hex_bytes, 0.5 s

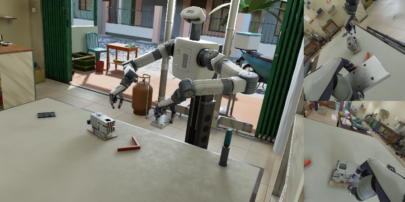R -171 606 1536, 6 97 -23, -88 -5 -47, 9, tips 15 30 124, 15 65 125, 6 44 74, -10 40 66, -21 39 59. L 115 544 1257, 0 100 0, 85 0 -53, 60, tips 15 -10 124, 24 -85 125, 7 -85 125, -10 -43 56, -22 -42 51. Base. Camera 778, 3 34 94, 100 -9 0

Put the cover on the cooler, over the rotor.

800800800800800800E7A800800800800800800800800800800800800800800800800800800800800800880800800800800800800800800800800800800800800800B941B27F3
